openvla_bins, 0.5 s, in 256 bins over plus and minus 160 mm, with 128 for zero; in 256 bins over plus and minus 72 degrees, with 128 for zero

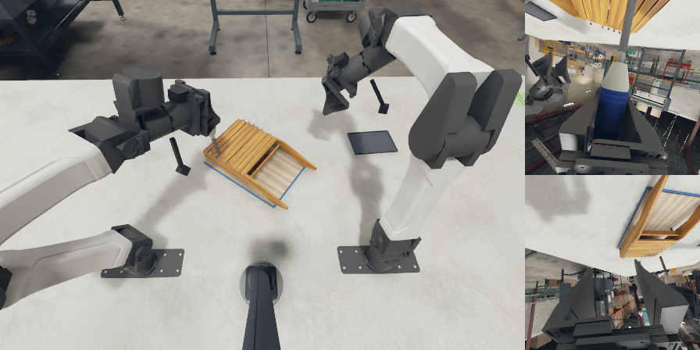R 188 -203 677, -63 26 74, -27 81 -52, 70. L -127 -139 586, 50 -48 72, -85 -43 31, 37. Camera 1392, 0 -55 -84

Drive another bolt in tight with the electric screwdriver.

128 128 128 128 128 128 238 141 138 130 127 128 135 92
